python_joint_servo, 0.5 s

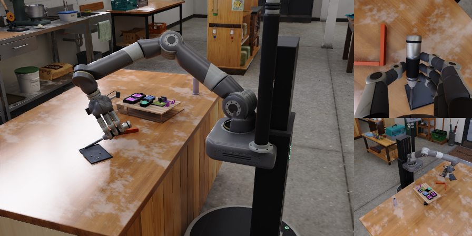R joints 13 52 52 76 -74 113 -127, 592 138 71, -33 -18 -93, -64 77 8, 28, tips 0 -27 176, 30 24 178, 0 24 178, -30 24 178. Torso joints 588. Base. Camera -206 1396 751, 34 -86 -39, -93 -36 -2
arm.servo_j([0.227, 0.915, 0.905, 1.331, -1.291, 1.975, -2.225])
arm.gripper.move(0.028)
arm.move_thumb(0.000, -0.027, 0.176)
arm.move_index(0.030, 0.024, 0.178)
arm.move_middle(0.000, 0.024, 0.178)
arm.move_ring(-0.030, 0.024, 0.178)
torso.move(0.588)
base.move(0.000, 0.000, 0.000)

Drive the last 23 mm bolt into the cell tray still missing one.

arm.servo_j([0.273, 1.013, 0.905, 1.184, -1.187, 2.103, -2.379])
arm.gripper.move(0.013)
arm.move_thumb(0.000, 0.000, 0.165)
arm.move_index(0.030, 0.008, 0.173)
arm.move_middle(0.000, 0.012, 0.174)
arm.move_ring(-0.030, 0.008, 0.172)
